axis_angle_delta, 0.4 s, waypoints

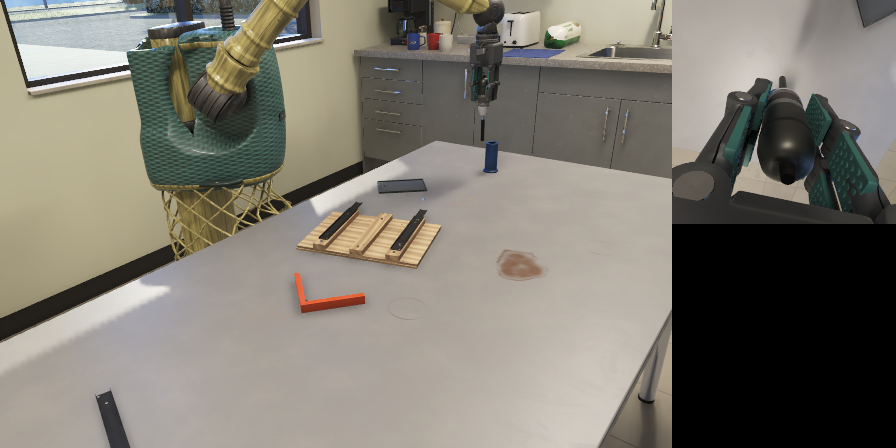R 854 -47 1025, 0 0 -100, -85 53 0, 33. Base. Camera 776 -1711 1374, -21 88 -42, 98 21 -6

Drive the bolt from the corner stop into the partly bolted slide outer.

position: -4.3 -9.0 1.0; rotation: -0.01 0.02 -1.00 29.1; gripper: 0.0
base: 0.0 0.0 0.0
